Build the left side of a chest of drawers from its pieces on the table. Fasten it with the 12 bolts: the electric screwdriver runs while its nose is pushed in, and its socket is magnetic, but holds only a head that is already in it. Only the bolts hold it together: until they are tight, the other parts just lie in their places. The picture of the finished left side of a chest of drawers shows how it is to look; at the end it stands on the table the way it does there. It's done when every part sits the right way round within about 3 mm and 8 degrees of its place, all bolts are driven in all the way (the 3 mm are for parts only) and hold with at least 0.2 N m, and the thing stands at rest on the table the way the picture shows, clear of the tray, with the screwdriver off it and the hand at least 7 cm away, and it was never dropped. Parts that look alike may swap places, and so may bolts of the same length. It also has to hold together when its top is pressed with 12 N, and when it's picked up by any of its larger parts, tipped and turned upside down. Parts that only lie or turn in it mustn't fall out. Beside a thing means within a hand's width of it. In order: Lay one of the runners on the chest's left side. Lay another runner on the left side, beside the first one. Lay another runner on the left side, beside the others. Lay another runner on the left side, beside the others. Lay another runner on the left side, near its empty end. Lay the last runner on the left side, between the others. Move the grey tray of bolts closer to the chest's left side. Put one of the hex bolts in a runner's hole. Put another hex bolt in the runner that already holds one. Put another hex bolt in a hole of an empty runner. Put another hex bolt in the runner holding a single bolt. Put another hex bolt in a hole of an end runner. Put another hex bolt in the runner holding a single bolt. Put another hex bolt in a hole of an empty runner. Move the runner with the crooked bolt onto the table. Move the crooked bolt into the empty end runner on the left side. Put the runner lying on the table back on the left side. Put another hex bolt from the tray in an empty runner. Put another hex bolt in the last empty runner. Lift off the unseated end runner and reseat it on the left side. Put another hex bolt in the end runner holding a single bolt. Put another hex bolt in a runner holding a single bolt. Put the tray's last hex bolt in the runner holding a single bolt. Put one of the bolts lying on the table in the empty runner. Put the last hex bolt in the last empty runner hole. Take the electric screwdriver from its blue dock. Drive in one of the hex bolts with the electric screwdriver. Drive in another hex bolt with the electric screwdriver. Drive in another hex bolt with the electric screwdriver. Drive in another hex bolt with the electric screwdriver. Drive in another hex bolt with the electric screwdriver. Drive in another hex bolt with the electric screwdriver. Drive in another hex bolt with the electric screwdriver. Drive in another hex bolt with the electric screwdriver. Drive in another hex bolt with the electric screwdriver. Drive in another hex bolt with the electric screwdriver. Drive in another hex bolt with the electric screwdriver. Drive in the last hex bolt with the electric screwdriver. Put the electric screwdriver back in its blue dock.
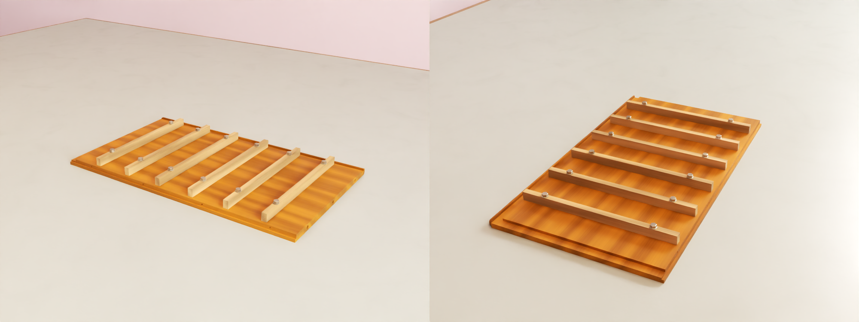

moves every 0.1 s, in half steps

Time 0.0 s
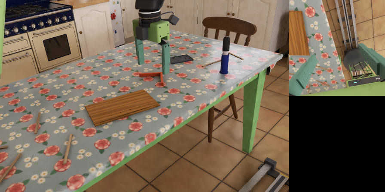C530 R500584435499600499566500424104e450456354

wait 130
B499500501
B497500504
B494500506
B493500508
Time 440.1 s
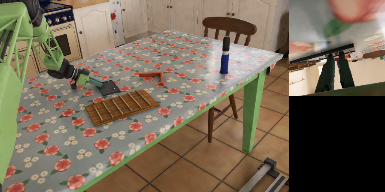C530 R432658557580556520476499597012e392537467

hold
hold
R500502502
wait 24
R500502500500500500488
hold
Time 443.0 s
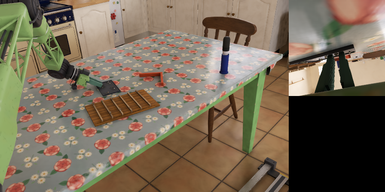C530 R432659557580556520476499597012e392537467

hold
hold
hold
hold
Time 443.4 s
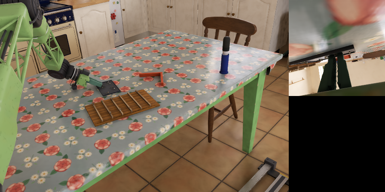C530 R432659557580556520476499597006e392537467

hold
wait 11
R500494500
R500486500
R502472498
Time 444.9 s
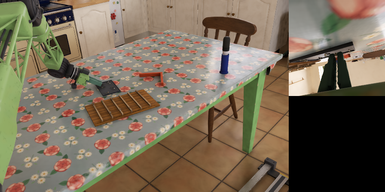C530 R432657557580556520476499597006e392536466

R503464493498500502500
R503462483497500509500
R506466471495502517500
R507480452492502526500
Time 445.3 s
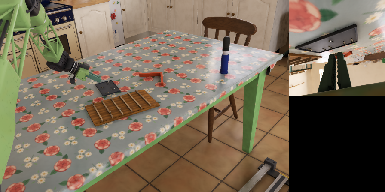C530 R433650553575563518477500597006e395527462

R506490438491502530500
R505496428489502534500
R504500424488502538500
R506500424486502541500
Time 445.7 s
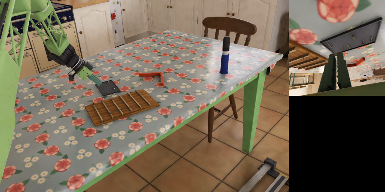C530 R434649537558581512477502597006e402511455

R507498426486502541500
R506496424486502539500
R506496422488502538500
R506500422488502538500
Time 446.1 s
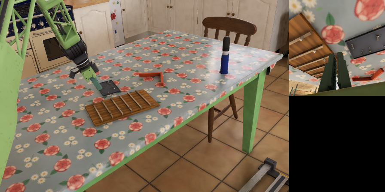C530 R436649521533594504477504597006e413499447

R508498424486502539500
R508500422486502541500
R508498420486502541500
R508496422488502538500
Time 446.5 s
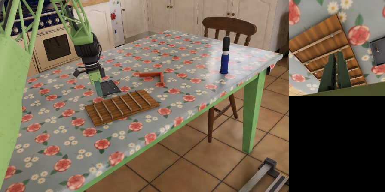C530 R437649504506600494477507597006e426492441

R506494424486502539500
R506496422486502539500
R506502422486502539500
R506500424488502538500
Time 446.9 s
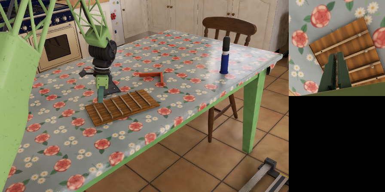C530 R438648488479597486476509597006e438489436

R507500432490502538500
R507508444491500532500
R506518459492500524500
R500524474494500513500
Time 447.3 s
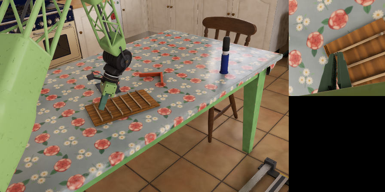C530 R440650478461590481475510596006e450491436

R498524486497500507500
R497518494
R500512498
R500506500
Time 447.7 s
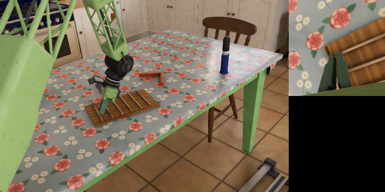C530 R439654476459589480475510596006e452494438

R500504502
hold
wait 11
R500502502
R501502504
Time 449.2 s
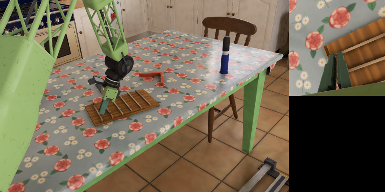C530 R439654477459589480475510596006e452495438

hold
hold
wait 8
R502502500
R502504500
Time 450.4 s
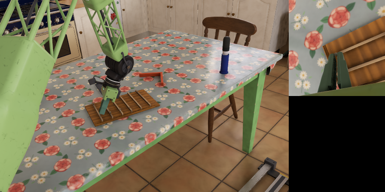C530 R440654477459589480475510596006e452495438

R500506500
R500506500
R500508500
R500506500
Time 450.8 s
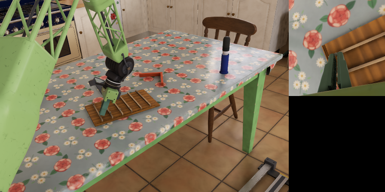C530 R440656477459589480475510596006e452496439

R500506500
R500506500
R500506500
R500506500
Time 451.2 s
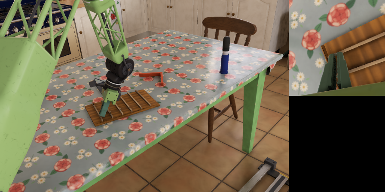C530 R440657477459589480475510596006e452497440

R500506500
R500506500
R500506500
R500508500
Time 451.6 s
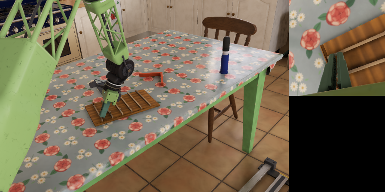C530 R440658477459589480475510596006e452498440

R500510500
hold
R502510500
hold
R500508500
hold
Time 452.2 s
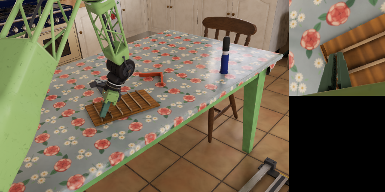C530 R440658477458588480474510596006e453498441

hold
hold
hold
hold
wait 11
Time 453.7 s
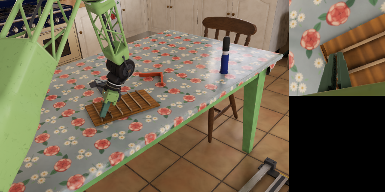C530 R440658477458589480474510596006e453498441

R500506500
R500502500
hold
hold
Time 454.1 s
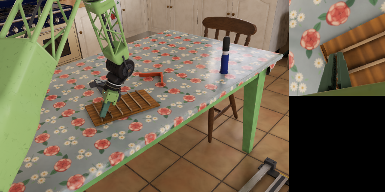C530 R440658477459589480475510596006e452498441

hold
hold
hold
hold
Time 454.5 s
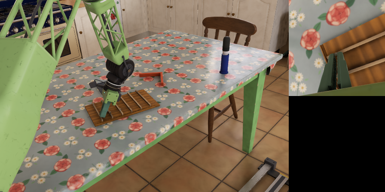C530 R440658477459589480475510596006e452498441

R502500500
hold
hold
hold
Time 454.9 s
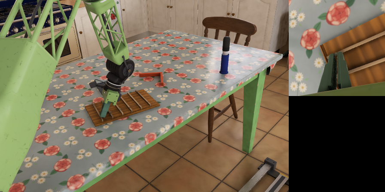C530 R440658477459589480475510596006e453498440

hold
hold
R500500500500500500514
R500500500500500500506
